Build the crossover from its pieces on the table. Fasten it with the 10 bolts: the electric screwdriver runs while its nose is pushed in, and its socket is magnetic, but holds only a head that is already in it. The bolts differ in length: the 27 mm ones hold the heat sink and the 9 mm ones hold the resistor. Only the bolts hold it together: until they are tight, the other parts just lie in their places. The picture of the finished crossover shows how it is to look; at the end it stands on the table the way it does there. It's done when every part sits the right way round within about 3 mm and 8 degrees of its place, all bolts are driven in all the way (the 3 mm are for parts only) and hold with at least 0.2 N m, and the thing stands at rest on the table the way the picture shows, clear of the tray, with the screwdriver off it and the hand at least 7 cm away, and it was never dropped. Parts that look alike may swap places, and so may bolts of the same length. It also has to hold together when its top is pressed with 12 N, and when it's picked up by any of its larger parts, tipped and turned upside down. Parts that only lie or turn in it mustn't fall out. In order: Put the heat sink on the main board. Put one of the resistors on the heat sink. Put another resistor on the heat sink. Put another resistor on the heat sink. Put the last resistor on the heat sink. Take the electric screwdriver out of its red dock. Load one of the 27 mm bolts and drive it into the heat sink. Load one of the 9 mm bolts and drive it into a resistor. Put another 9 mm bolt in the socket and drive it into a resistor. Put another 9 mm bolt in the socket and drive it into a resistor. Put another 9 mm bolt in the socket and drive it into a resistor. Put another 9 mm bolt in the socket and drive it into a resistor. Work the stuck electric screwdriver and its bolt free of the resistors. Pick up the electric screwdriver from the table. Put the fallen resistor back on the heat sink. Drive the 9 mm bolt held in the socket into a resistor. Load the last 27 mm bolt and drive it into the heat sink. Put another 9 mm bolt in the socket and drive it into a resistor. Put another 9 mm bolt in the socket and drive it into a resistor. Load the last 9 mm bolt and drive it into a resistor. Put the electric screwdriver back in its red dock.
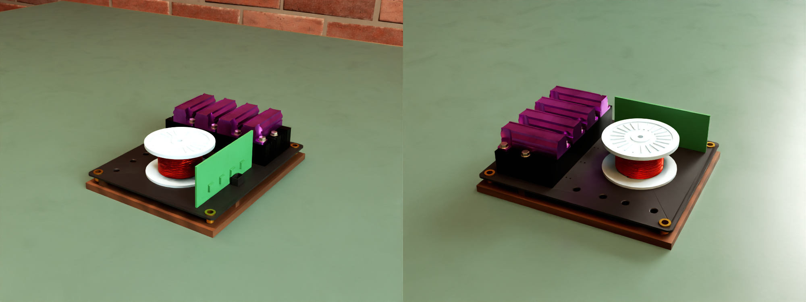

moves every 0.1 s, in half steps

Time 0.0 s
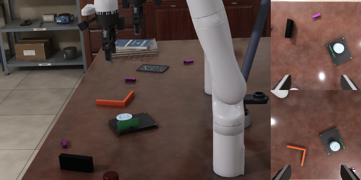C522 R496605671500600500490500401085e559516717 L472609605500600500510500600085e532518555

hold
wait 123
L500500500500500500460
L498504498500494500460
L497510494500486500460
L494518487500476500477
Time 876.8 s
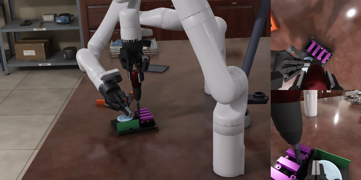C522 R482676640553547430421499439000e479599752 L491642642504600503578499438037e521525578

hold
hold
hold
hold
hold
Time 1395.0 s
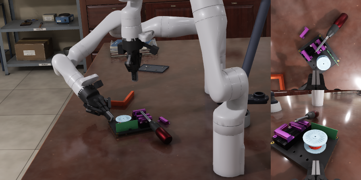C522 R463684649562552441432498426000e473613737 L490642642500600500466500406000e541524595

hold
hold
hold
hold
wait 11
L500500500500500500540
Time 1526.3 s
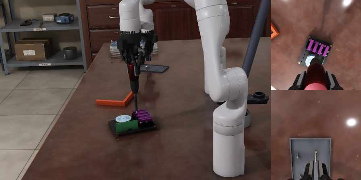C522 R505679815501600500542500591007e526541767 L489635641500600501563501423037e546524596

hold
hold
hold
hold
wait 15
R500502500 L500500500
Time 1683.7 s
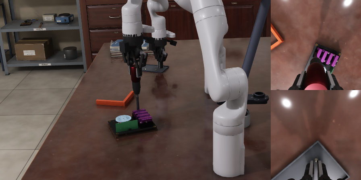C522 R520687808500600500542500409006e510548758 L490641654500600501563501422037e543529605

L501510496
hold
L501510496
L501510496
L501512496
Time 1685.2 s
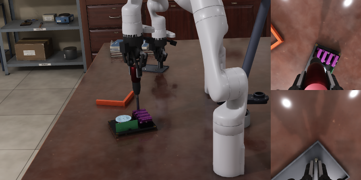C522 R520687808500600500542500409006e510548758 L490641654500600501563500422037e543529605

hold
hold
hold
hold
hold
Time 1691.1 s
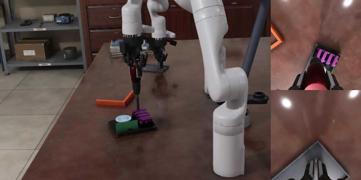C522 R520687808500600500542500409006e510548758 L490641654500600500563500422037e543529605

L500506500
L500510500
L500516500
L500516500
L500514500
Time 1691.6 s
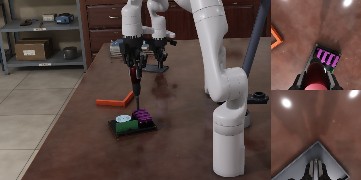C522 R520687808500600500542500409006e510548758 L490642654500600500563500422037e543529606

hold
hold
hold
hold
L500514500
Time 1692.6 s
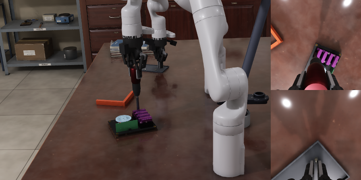C522 R520687808500600500542500409006e510548758 L490643654500600500563500422037e543530606

hold
hold
hold
R500506498500498500494 L500520500
hold
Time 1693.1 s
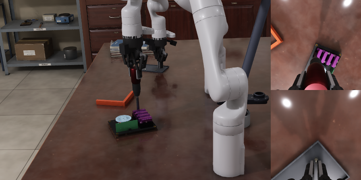C522 R520687808500600500542500409003e511548758 L490643654501600500563500422037e543530606

hold
L502520498
hold
hold
hold
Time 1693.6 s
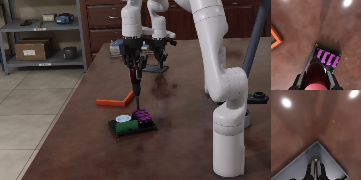C522 R520687808500600500542500409001e511548758 L490643654500600500563500422037e543530606

R498498502 L502520500
R499488504
R501476504
R500468502
R500476498 L500520498
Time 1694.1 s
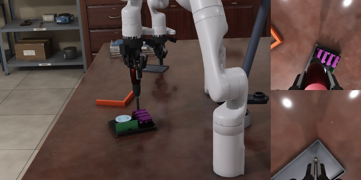C522 R521683809499600500542501409001e512545756 L490643654500600500563500422037e543530607

R500488498498500498500
hold
hold
R500502500
hold
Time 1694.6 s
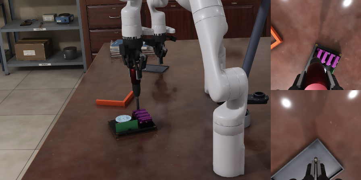C522 R520682808500600499542499409001e512545755 L490643654501600500563500422037e542530607

L502520500
hold
hold
hold
hold
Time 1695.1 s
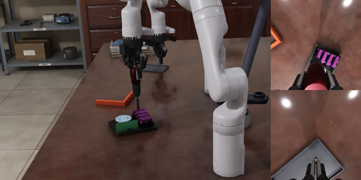C522 R520682808500600499542499409001e512545755 L490644654500600500563500422037e543530607

hold
hold
hold
hold
hold
L500520498
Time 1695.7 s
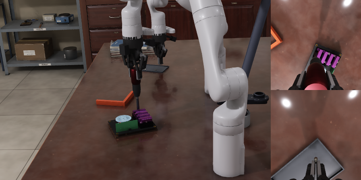C522 R520682808500600499542499409001e512545755 L490644654500600500563500422037e543530607

hold
hold
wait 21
R500500498
R497500490500494500500
R493498479500484498500
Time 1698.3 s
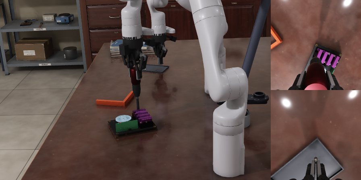C522 R520682808500600499544499410001e512545755 L490644654501600500563500422037e542530607

R484496462497468496500
R478494447495456493500
R469492432493444491500
R464494423489434492500
R463494419487430494500
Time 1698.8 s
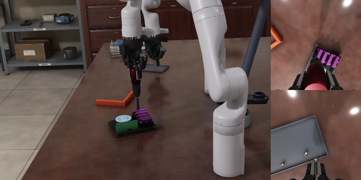C522 R515680795506600496573493432001e512541745 L490644654501600500563500422037e542530607

R465494416487430494500
R465494414485430494500
R465492414483430495500
R463490417483432496500
R463492415481432497500
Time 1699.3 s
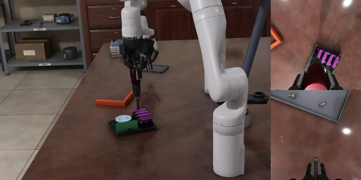C522 R504678771516598489599484497001e512538735 L490644654501600500563500422037e542530607

R465492414479432497500
R467492416478432499500
R467492416476432502500e495502483
R466494412474432502500
R466494412474434500500
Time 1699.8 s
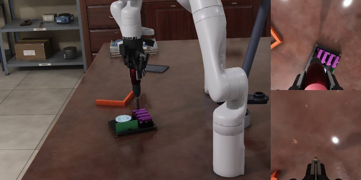C522 R496676751524596483584488553001e511538730 L490644654501600500563500422037e542530607

R466494412474436502500
R465492414472436502500
R465492416470436505500
R463492417468436505500
R465494416466436505500
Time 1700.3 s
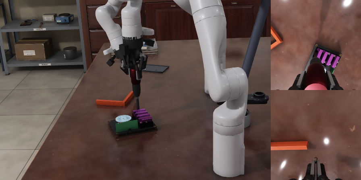C522 R486674726535591477534510594001e507541728 L490644654501600500563500422037e542530607

R465492414465438507500
R465492416465438507500
R463492417463440510500
R465494414463440508500
R468494412461442510500
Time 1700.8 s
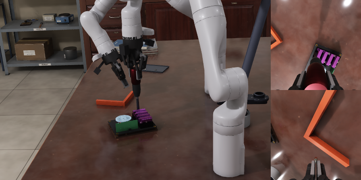C522 R477672704543585471478541588001e499549729 L490644654501600500563500422037e542530607

R474492409461442510500
R482494408459442512500
R485496403457444513500
R491498400457446513500
R493498400457446513500
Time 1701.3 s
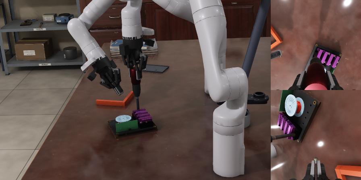C522 R472670679551579466435561545001e491560727 L490644654501600500563500422037e542530607

R495502398456446515500
R493502400454448515500
R491502398454450515500
R491500400454450515500
R496504406456456515500
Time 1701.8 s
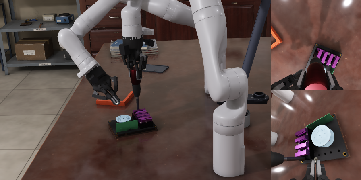C522 R470670653558572462419557484001e482574720 L490644654501600500563500422037e542530607

R501508415461462512500
R506512432471472510500
R513516452481482507500
R514520472488492504500
R512520484
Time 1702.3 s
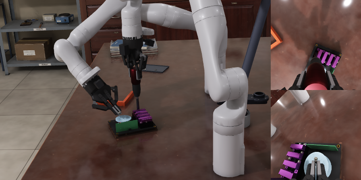C522 R472673637562567459423543453001e477585713 L490644654501600500563500422037e542530607

R507516493
R504510497
hold
hold
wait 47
L502516498
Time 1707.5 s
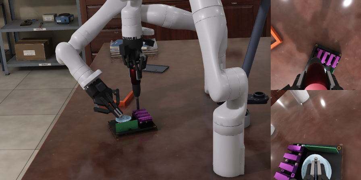C522 R473676636562567459423543453001e477586713 L490644654501600500563500422037e542530607

L502512498
L502502500
L502492500
L500476500
L500462500
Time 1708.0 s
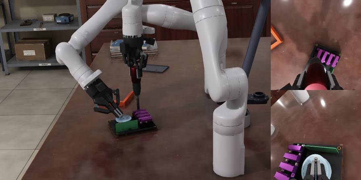C522 R473676636562567459423543453001e477586713 L490641654500600500563500422037e543529606

R498498502 L501446504502498502500
R496492503 L507448509507500503500
R494486511 L513458518511500508500
R493480519498500500500 L516466526514500512500
R498482537494502501500 L523478533518500513500
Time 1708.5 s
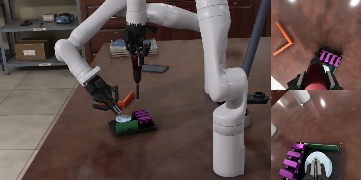C522 R472673639562567458423542452001e478584715 L493630658494599508563510423037e548525598

R506486554490502500500e509476557 L525488535521500515500
R515494571484504500500 L524492535521500515500
R526504581482504503500 L521498531518500513500
R536512588480504503500 L514502526514500510500
R540512589480504503500 L509512519509500507500
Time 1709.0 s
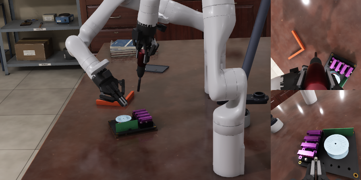C522 R478673658559561447420533449001e481579736 L498630666482596523561529426037e555521590

R540516593480504501500 L502516514
R538514589480504501500 L497520509
R534512580482504503500 L497516505
R530508566486504502500 L496510501
R524506549490502502500 L498504500
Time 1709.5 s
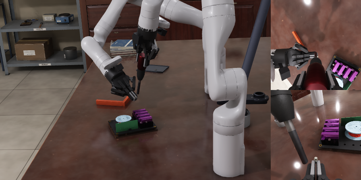C522 R487676679555553435417523448001e489580763 L497634668482595524561531427037e555522593

R515504534494500501500
R507500517496500501500
hold
hold
hold
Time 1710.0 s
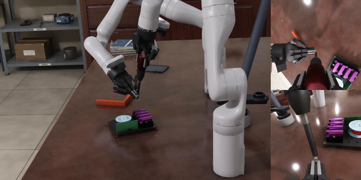C522 R489676682555551434417521448001e492581768 L497635668482595524561530427037e554522593

R500500500
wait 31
R500498498
R499498494
R499494492
R499492494
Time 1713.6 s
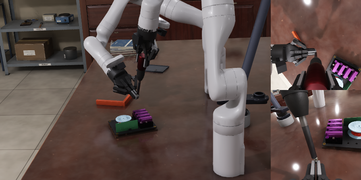C522 R488675681555551434417521448001e491581767 L497635668482595524561530427037e554522593

R499492496
R501494496
R502492498
R504494499
R506494501
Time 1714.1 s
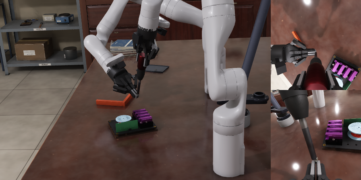C522 R489674681555552434417521448001e492580767 L498634668482595524561530427037e555522593

R506496501
R502496502496498503500 L498502502501508504500
R500496500491494509500 L498504502497524507500
R500496498486492516500 L498502502495534509500
R499496496485492519500 L498502500494538511500
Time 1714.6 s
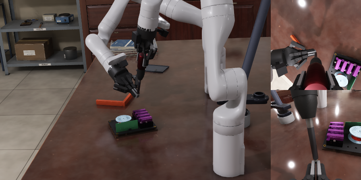C522 R489674681553553433418511444001e493580769 L498634668482595525546530416037e553522592

R499496494486494516500 L500502500494538511500
R499496496490494514500 L500502500494538511500
R500496498493496509500 L498504500496538511500
R500496498 L500504502494540511500
L498502502493540509500
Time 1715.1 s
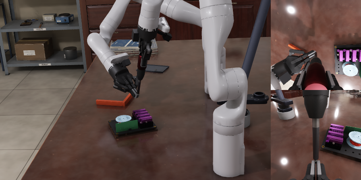C522 R489674681550553432419500441001e495580773 L498634668482595524511527404037e551521590

R500496498498500498500 L498502502494538511500
L500504502494538511500
L500504500495538509500
L498502500493540509500
L500502500494540511500
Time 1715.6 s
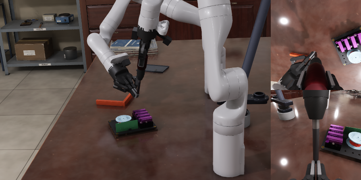C522 R489674681550553431419500441001e495581773 L498634668482595525475520405037e549521589

L500502502494538511500
L500502500493538509500
L500502502495530507500
hold
hold
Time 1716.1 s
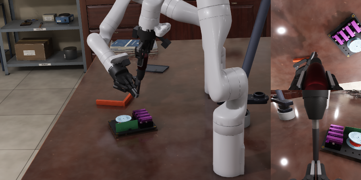C522 R489674681550553432419500441001e495581773 L498634668481595525453513413037e548521588

hold
L500502500
hold
hold
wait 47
R502500500500500500514
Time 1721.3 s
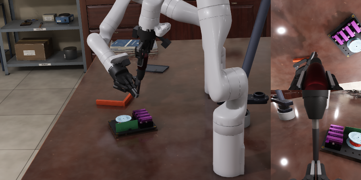C522 R489674681550553432419500441001e495581773 L498634668481595525453513413037e548521588

R502500500500500500507
R500498500
hold
hold
hold
